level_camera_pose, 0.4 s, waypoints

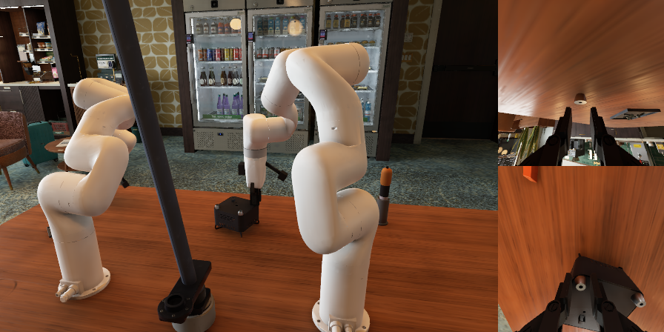R 13 475 1045, 0 100 0, -21 0 -98, 26. L -636 536 1238, -48 79 -38, 62 0 -79, 26. Camera 582, -1 33 94, 100 2 0
R503619511500600500479500402026 L341634560452579462562500421026

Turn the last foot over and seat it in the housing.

L341637560
